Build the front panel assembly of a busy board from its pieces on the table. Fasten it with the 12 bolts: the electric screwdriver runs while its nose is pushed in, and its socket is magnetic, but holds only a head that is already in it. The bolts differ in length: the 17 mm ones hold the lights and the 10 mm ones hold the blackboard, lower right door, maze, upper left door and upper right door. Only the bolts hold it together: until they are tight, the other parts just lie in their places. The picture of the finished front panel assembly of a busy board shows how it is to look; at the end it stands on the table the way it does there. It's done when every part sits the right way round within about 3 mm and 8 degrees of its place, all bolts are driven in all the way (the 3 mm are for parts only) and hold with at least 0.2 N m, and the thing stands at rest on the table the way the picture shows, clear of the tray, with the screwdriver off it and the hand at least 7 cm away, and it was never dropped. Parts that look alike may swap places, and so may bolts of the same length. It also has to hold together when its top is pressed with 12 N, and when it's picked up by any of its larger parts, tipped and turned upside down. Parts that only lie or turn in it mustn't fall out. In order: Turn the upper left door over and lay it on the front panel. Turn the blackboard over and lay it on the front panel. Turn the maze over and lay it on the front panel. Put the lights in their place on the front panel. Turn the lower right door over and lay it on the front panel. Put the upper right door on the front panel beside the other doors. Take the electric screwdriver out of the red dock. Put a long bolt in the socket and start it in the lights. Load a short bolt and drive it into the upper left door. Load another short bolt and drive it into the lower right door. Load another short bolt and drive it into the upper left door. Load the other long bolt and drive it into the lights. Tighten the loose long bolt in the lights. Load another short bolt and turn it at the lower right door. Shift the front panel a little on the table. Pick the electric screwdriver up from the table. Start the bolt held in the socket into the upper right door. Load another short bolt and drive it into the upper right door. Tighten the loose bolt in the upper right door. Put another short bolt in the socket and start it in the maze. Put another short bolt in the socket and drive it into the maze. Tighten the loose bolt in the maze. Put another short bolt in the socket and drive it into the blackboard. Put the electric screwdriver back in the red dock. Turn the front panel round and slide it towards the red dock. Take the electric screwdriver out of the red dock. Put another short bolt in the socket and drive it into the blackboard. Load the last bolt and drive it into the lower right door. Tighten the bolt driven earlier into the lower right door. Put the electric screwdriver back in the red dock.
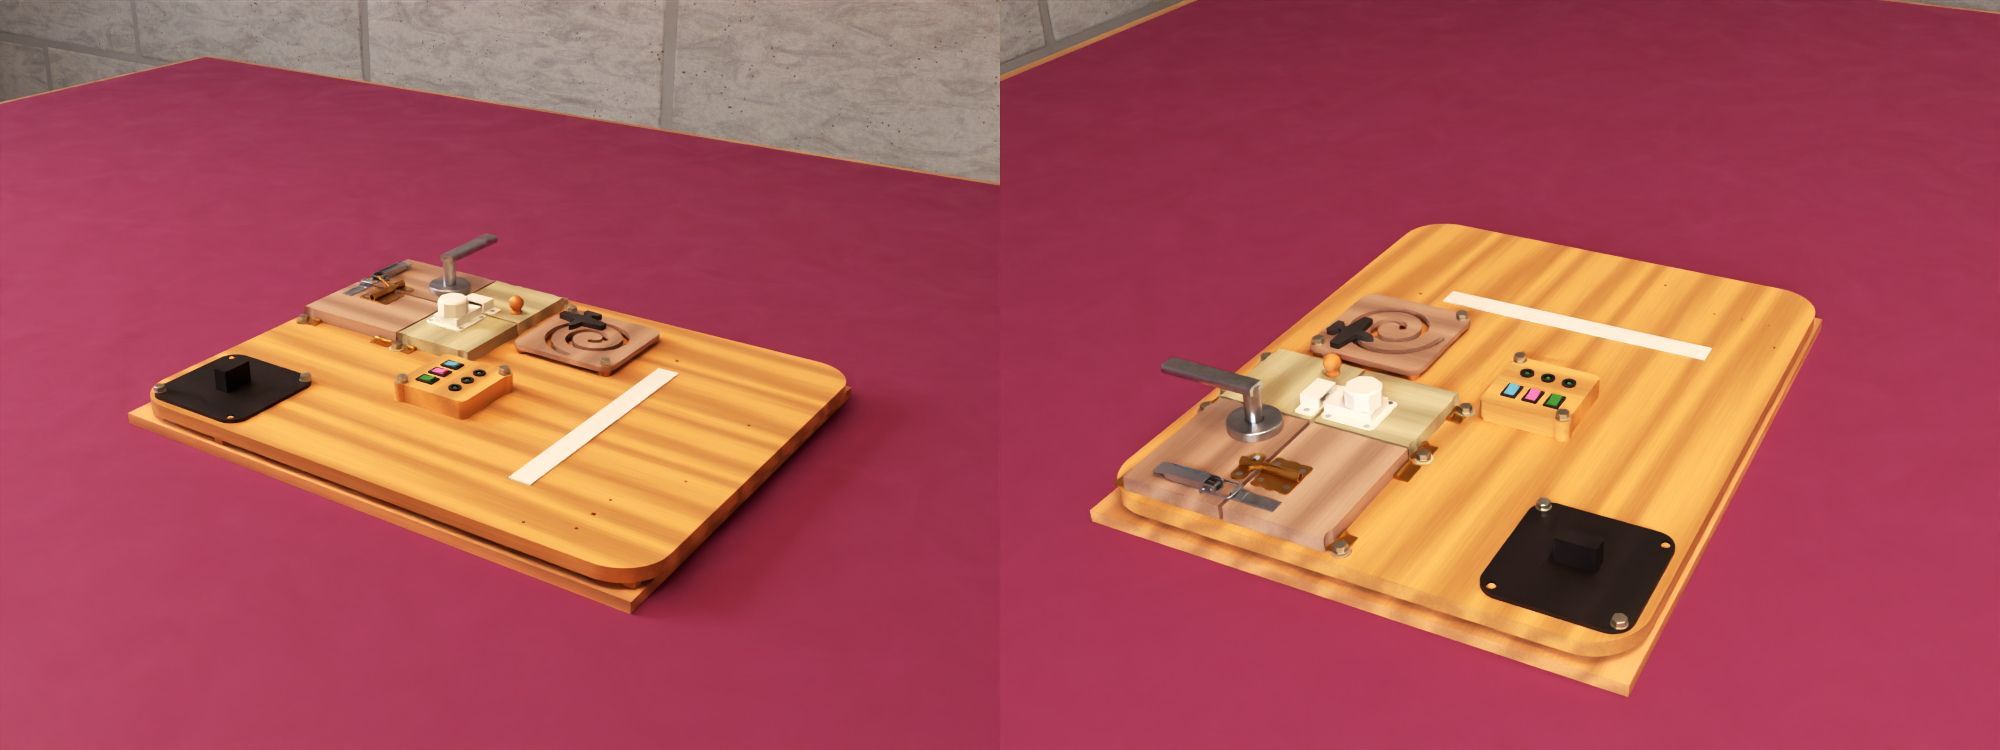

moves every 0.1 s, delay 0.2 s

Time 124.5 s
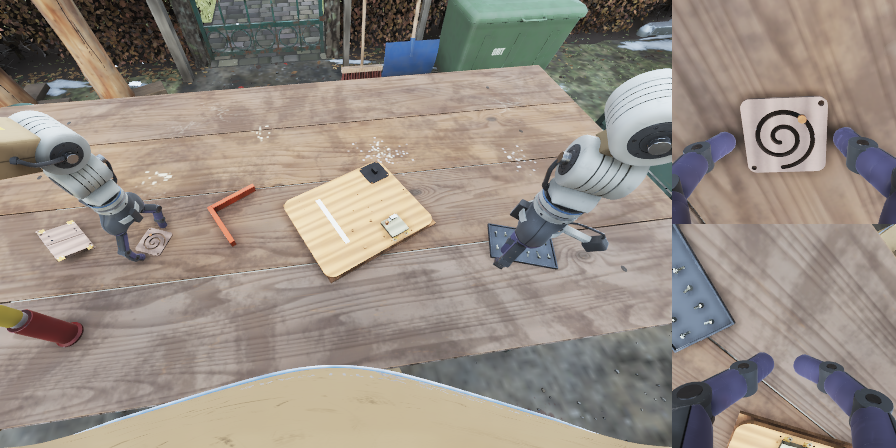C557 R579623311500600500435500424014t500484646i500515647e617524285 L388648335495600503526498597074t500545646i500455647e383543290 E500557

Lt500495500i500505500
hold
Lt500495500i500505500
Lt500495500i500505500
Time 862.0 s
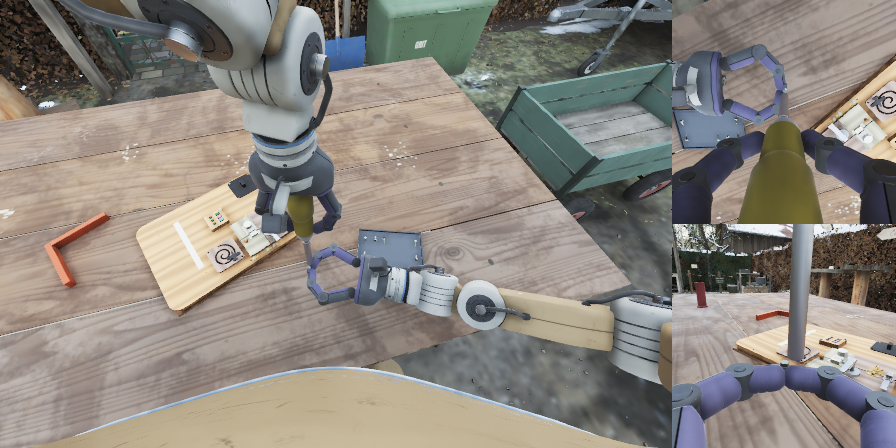C557 R485622303402500520520500598000t500493629i500507630e598593265 L486586304500600502400500506022t500519645i500480646e435496294 E500557

L499499497500484500500
L499499498500484500500
L500499499500484500500
L500499499500484499500e501501500
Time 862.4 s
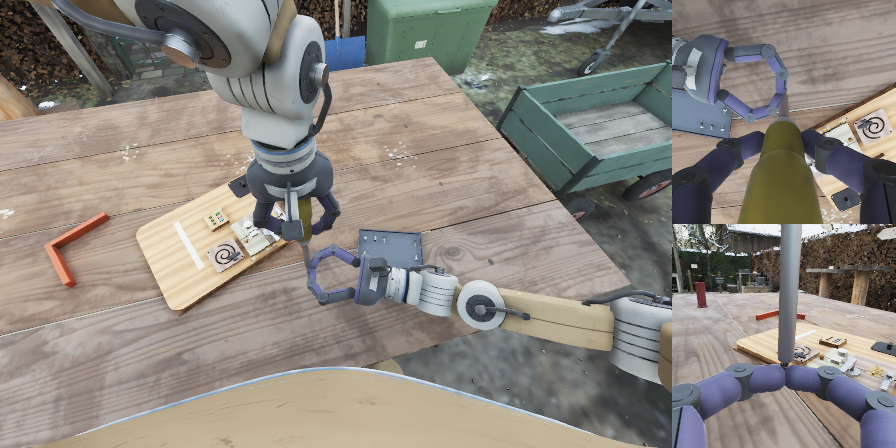C557 R485622303402500520520501598000t500493629i500507630e598593265 L485586303499600502402499482022t500519645i500480646e435498295 E500557

L500499498500486499500
L499498497500492500500
hold
Rt500504497 L498498499
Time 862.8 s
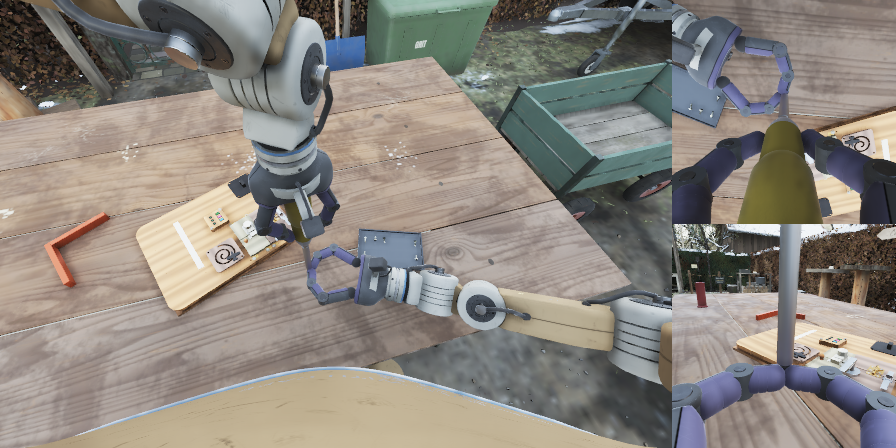C557 R485622303402500520520501598000t500493629i500507630e598593265 L486587303499600501408500461022t500519645i500480646e435498295 E500557

hold
hold
L499499500
L500499500
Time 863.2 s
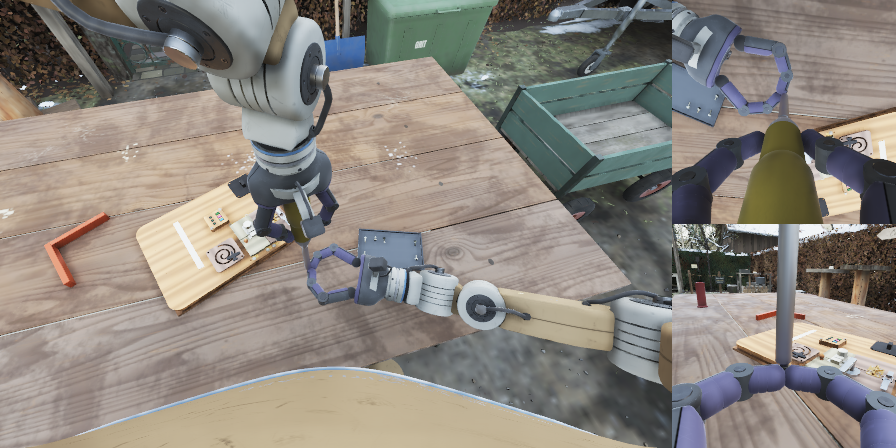C557 R485622303402500520520501598000t500493629i500507630e598593265 L485586303499600501408499461022t500519645i500480646e435498295 E500557

hold
hold
L499499498
hold
hold
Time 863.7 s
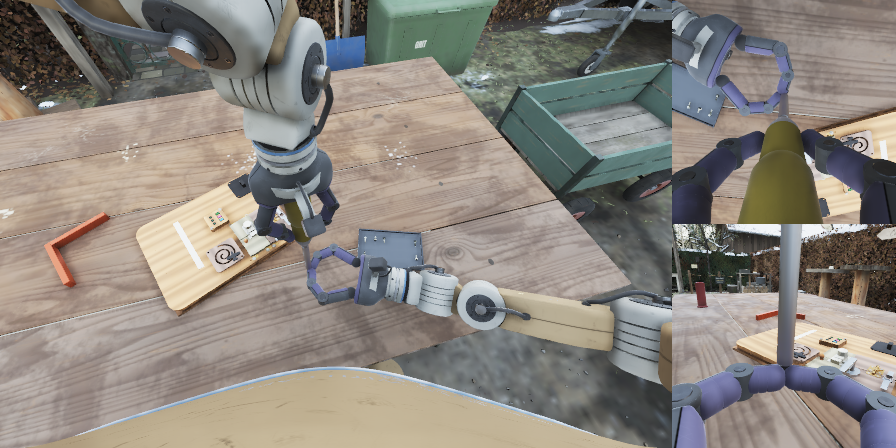C557 R485622303402500520520501598000t500493629i500507630e598593265 L486587303499600501408499461022t500519645i500480646e435498296 E500557

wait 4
L499498499500507500500
L499498499500514500500
L499498498500517500500
L499498498500518500500
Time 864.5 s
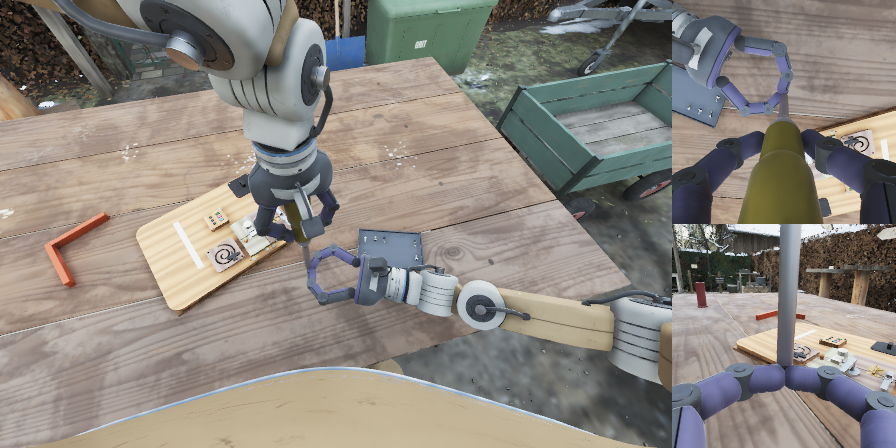C557 R485622303402500520520501598000t500493629i500507630e598593265 L486587303499600501407499464022t500519645i500480646e435498295 E500557

L499498499500518500500
L498498499500518500500
L498498499500518500500
L499499499500517500500
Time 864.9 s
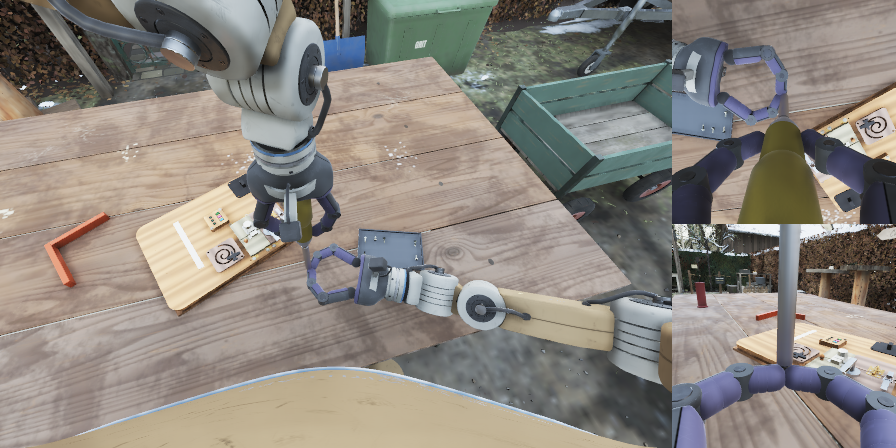C557 R485622303402500520520500598000t500493629i500507630e598593265 L486587303499600501401500487022t500519645i500480646e435497295 E500557

L500499499500518500500
L500498499500518500500e501496497
L499498499500518500500
L499498499500518500500
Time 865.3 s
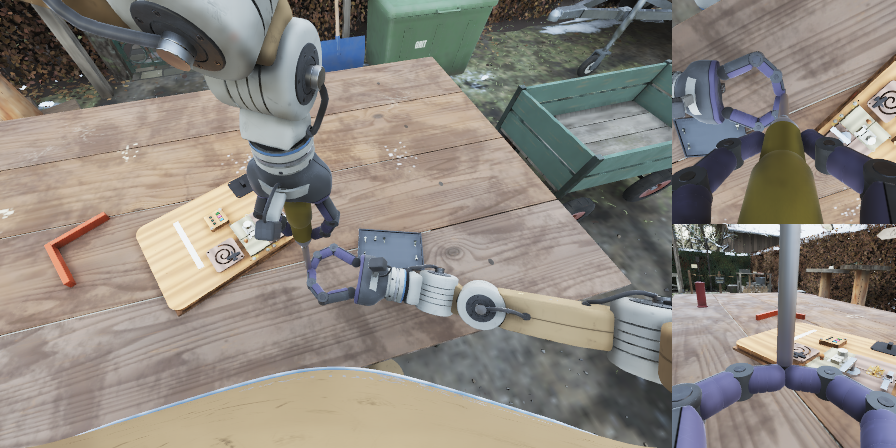C557 R485622303402500520520501598000t500493629i500507630e598593265 L486587303500600501401500517022t500519645i500480646e435497295 E500557

L499498499500517500500
L499498499500517500500
L499498499501518500500
L498499499501518500500
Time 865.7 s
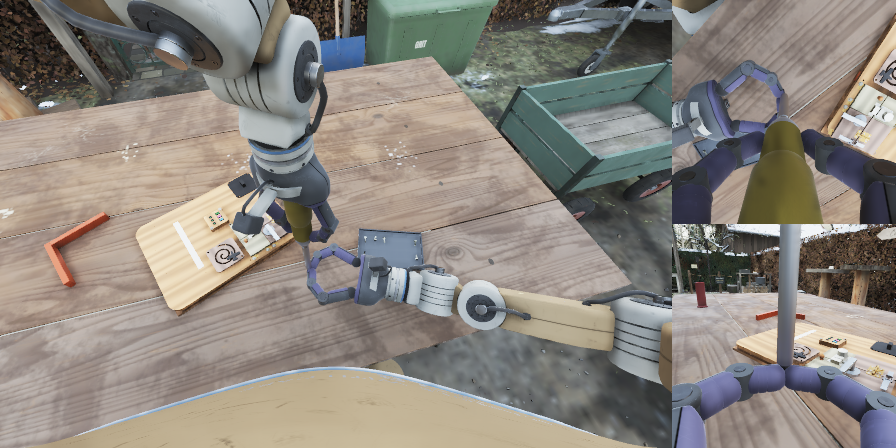C557 R485622303402500520520501598000t500493629i500507630e598593265 L486586303500600501409500542022t500519645i500480646e435495294 E500557

L498499499500517500500
L499498499500517500500
L500498499500517500500e501496498
L500498498500515500500
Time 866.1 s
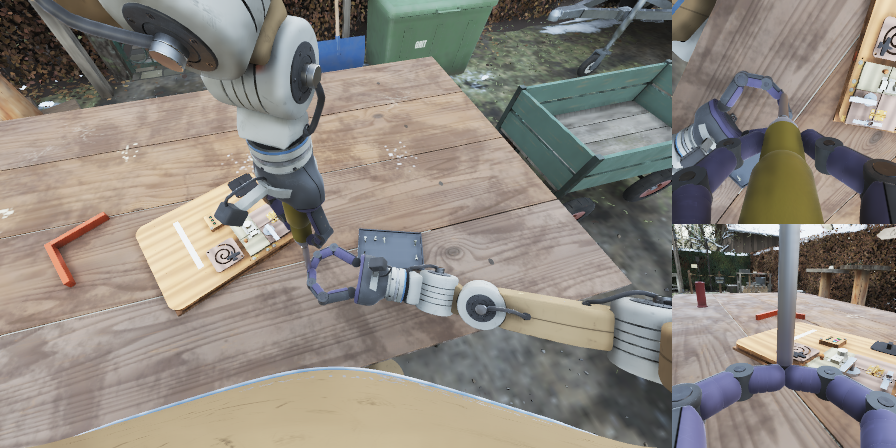C557 R485622303402500520520501598000t500493629i500507630e598593265 L485587303501600501422500563022t500519645i500480646e434495293 E500557

L499498498500503500500
L499499499500490500500
L500499499500483500500
L500498499500482500500
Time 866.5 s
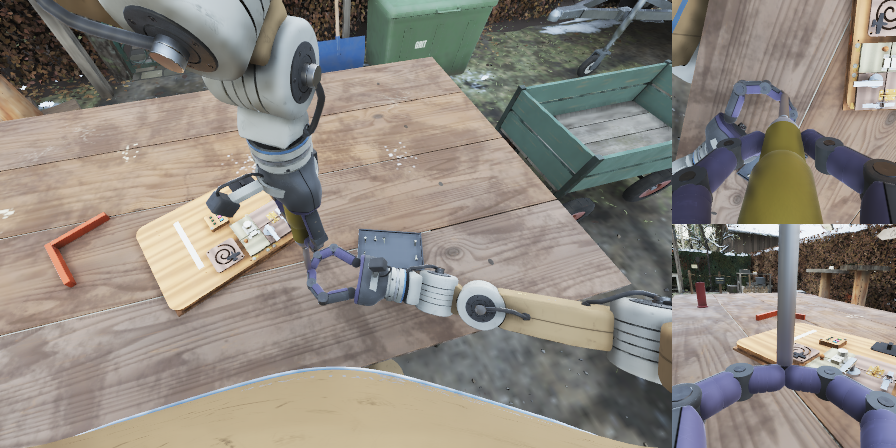C557 R485622303402500519519500598000t500493629i500507630e598593265 L486587303501600501436500577022t500519645i500480646e435494293 E500557

L499498499501482500500
L499498499501482500500
L499499499500482500500
L499499499500482500500e500501501
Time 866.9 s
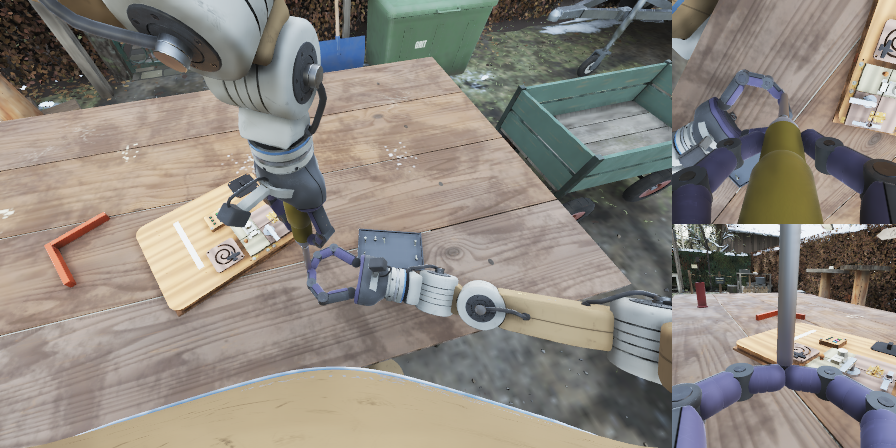C557 R485622303402500520520501598000t500493629i500507630e598593265 L486587303501600502419500558022t500519645i500480646e435495293 E500557

L499498499500482500500
L499498498500483500500
L499499498500483500500
L499498498501482500500
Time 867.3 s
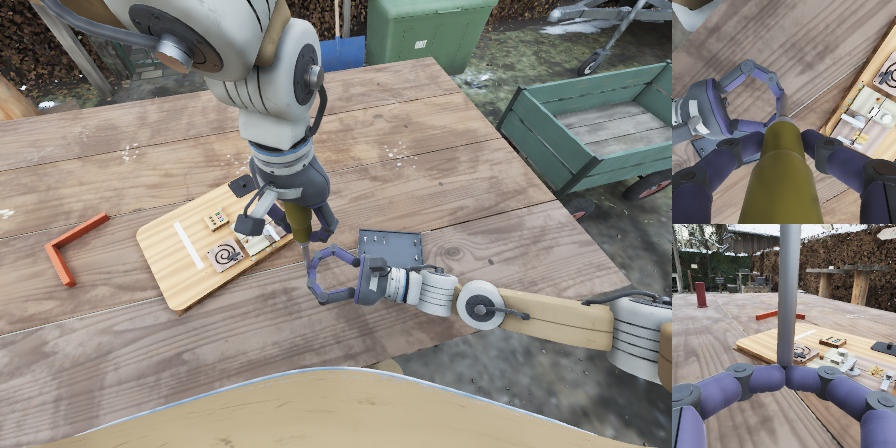C557 R485622303402500520520501598000t500493629i500507630e598593265 L485587303500600502407500538022t500519645i500480646e435496294 E500557

L499498498501482500500
L499498498500482500500
L500498499500482500500
L500499499500482500500
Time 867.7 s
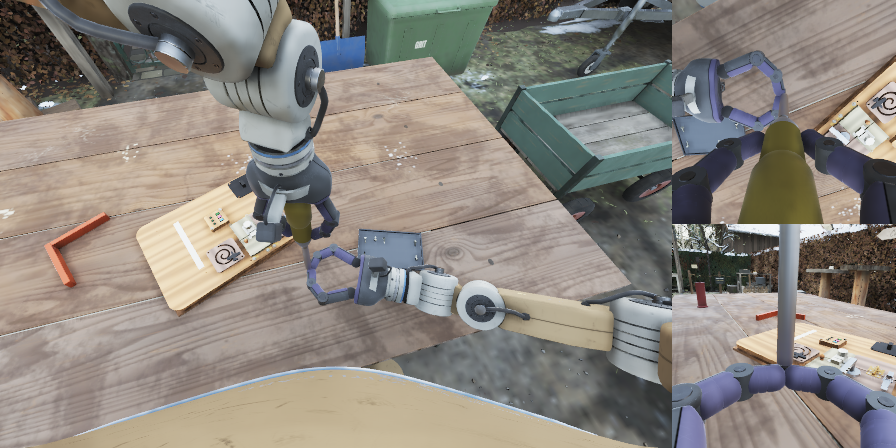C557 R485622303402500520520501598000t500493629i500507630e598593265 L485587303500600502401500512022t500519645i500480646e435497295 E500557

L500499499500483500500e502501500
L499498499500483500500
L499498499500482500500
L499498499500483500500
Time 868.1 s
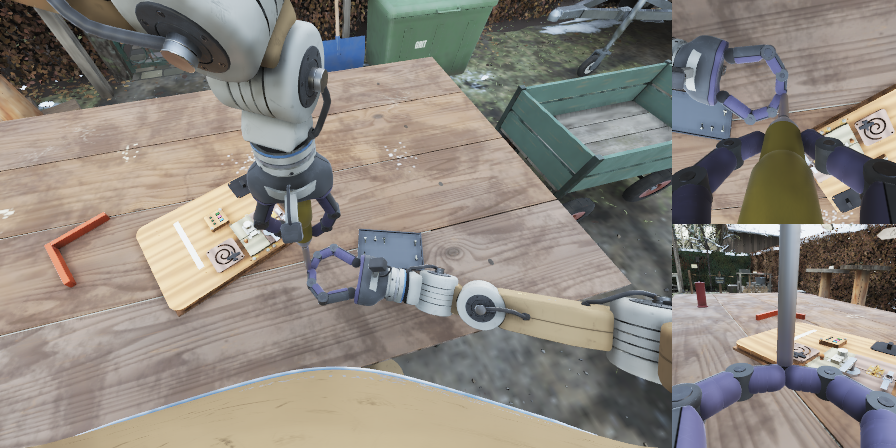C557 R485622303402500520520501598000t500493629i500507630e598593265 L486587303499600502402500482022t500519645i500480646e435498295 E500557

L499498499500490500500
hold
L499497498
hold
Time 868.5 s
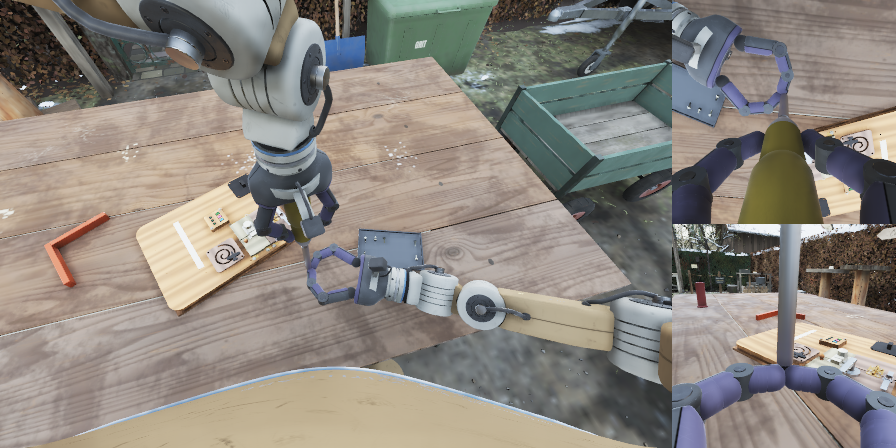C557 R485622303402500520520501598000t500493629i500507630e598593265 L485587303499600501408500461022t500519645i500480646e435499296 E500557

L499497499
L499497499
hold
hold
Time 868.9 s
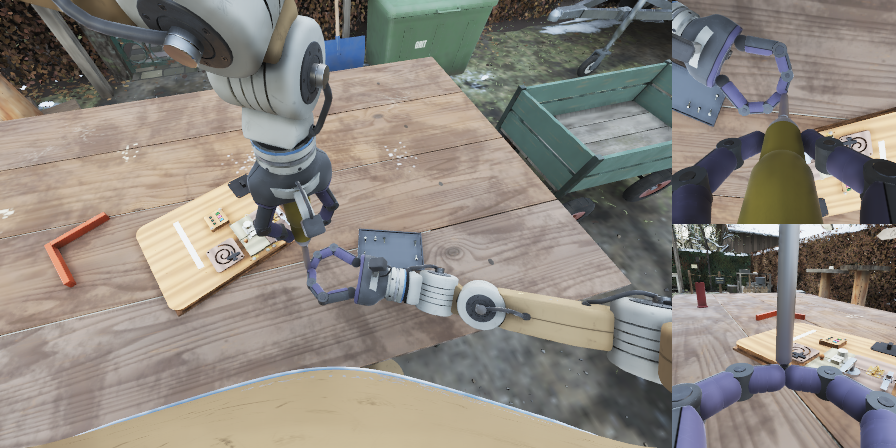C557 R485622303402500520520500598000t500493629i500507630e598593265 L485586303499600501408499460022t500519645i500480646e435498296 E500557

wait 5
L500499500
L500499499
hold
hold
L499499498
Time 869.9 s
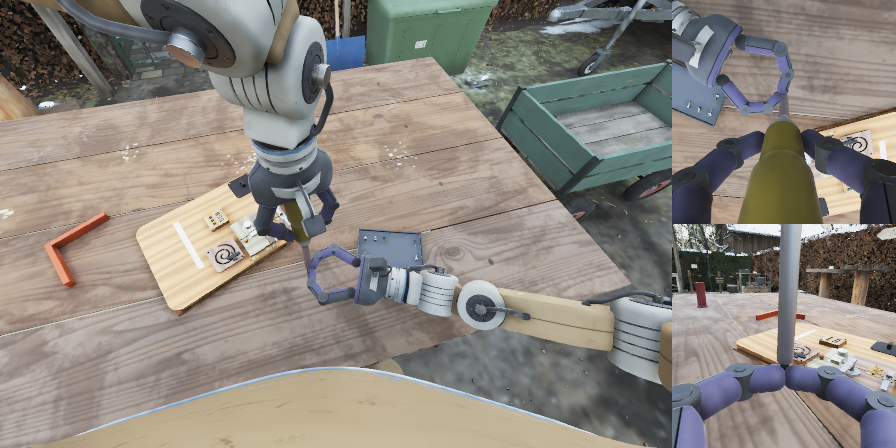C557 R485622303402500520520501598000t500493629i500507630e598593265 L486586303499600501408499460022t500519645i500480646e435499296 E500557

L498499498
hold
L498498499
L499499500
hold
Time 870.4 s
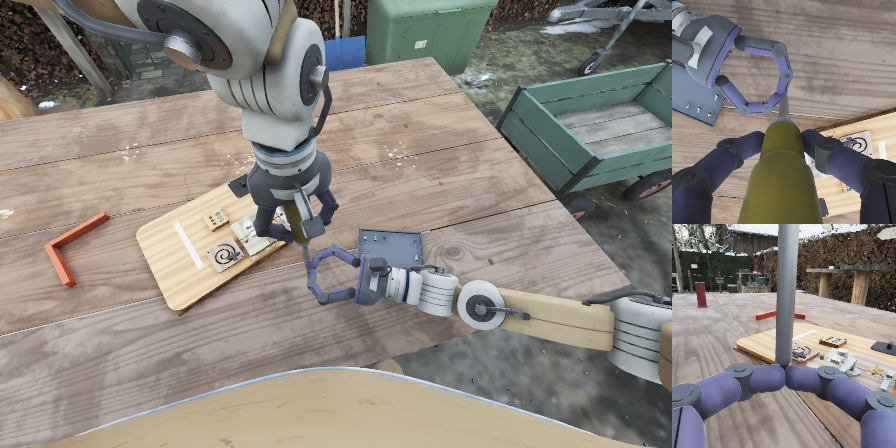C557 R485622303402500520520501598000t500493629i500507630e598593265 L485587303499600501408499460022t500519645i500480646e435499296 E500557

hold
L500498498
hold
hold
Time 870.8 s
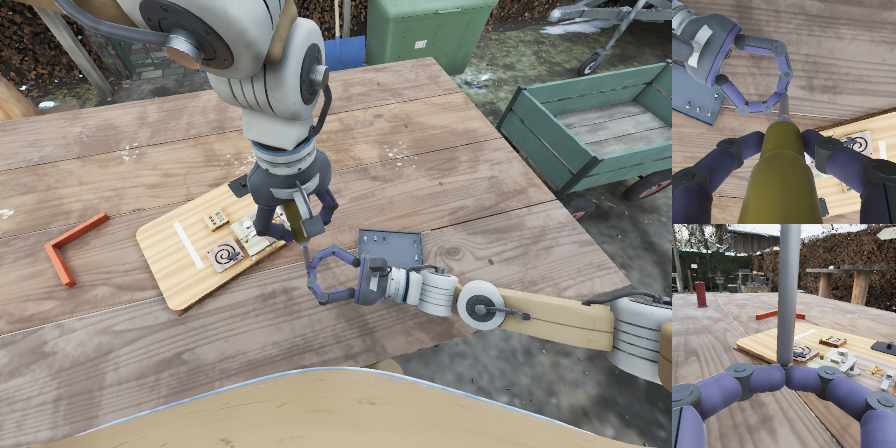C557 R485622303402500520520501598000t500493629i500507630e598593265 L485587303499600501408499460022t500519645i500480646e435499296 E500557

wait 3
L499499499500504500500
L499498499500511500500
L499498498500516500500
L499498498500518500500
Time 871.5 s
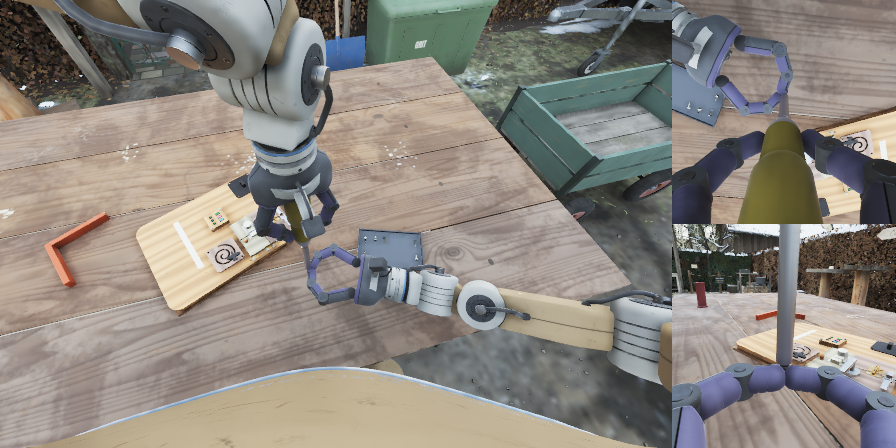C557 R485622303402500520520501598000t500493629i500507630e598593265 L485587303499600501407499462022t500519645i500480646e435499296 E500557

L499498499500518500500
L499498499500518500500e499496498
L499498499500518500500
L499498499500517500500
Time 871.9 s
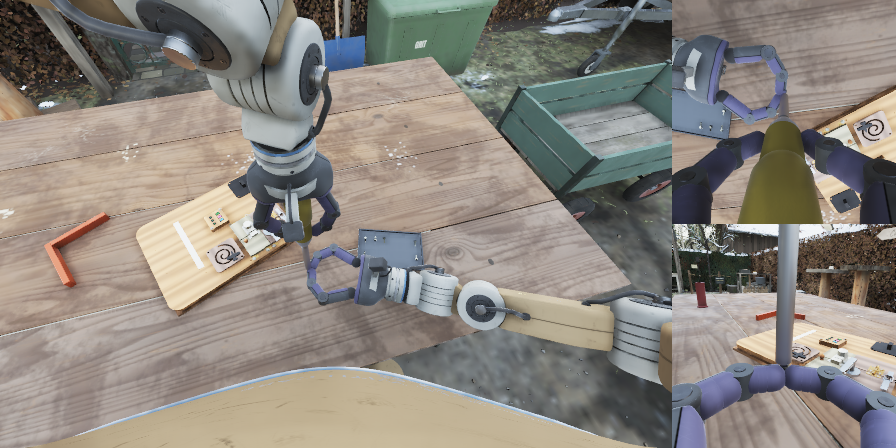C557 R485622303402500520520501598000t500493629i500507630e598593265 L485587303499600501401499487022t500519645i500480646e435498295 E500557

L499499499500518499500
L499498499500518499500
L499498499501517500500
L499498499501517500500
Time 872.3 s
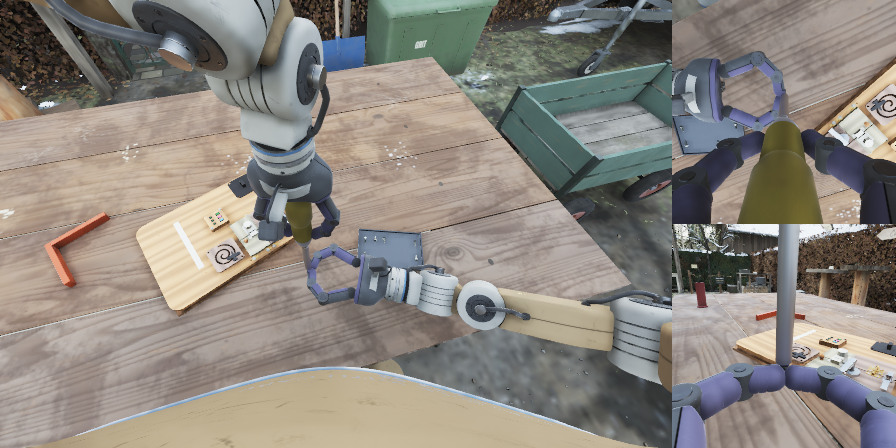C557 R485622303402500520520501598000t500493629i500507630e598593265 L485587303500600501401500514022t500519645i500480646e435497295 E500557

L499498499500518500500e501496497
L499498500500518500500
L499498499500517500500
L499498499500517500500
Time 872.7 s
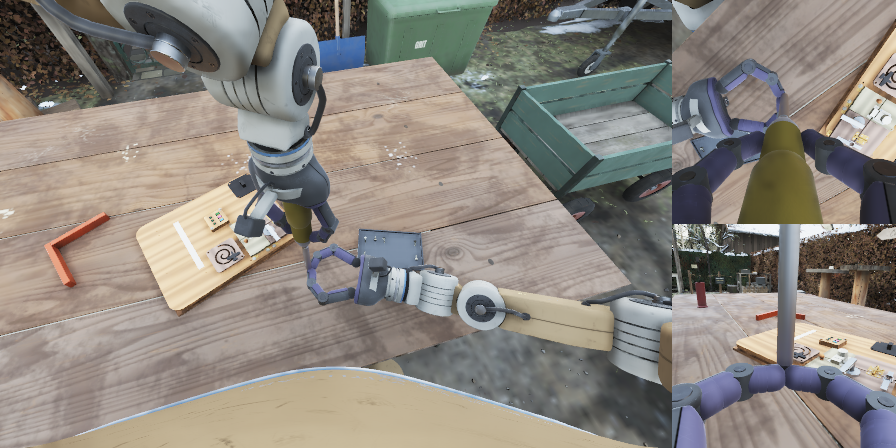C557 R485622303402500520520501598000t500493629i500507630e598593265 L485587303500600502408500540022t500519645i500480646e435495294 E500557

L499498499500518500500
L499498499500518500500
L499498498500518500500
L499498498500518500500
